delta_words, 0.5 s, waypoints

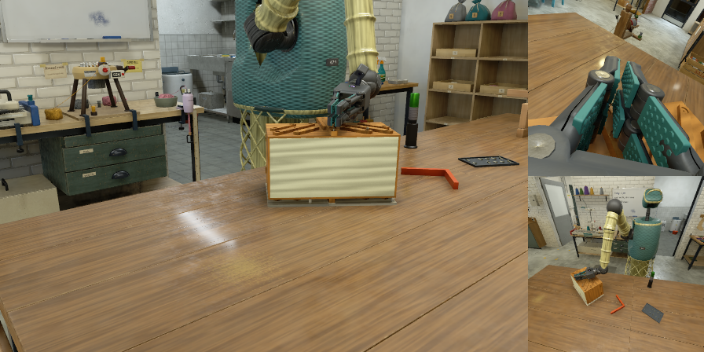R 164 169 1060, -45 20 -87, -89 -6 45, 6. Base. Camera 387, 0 29 96, 100 1 0

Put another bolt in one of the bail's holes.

R down 8 away 1 tipaway 0 close 6 B500500499
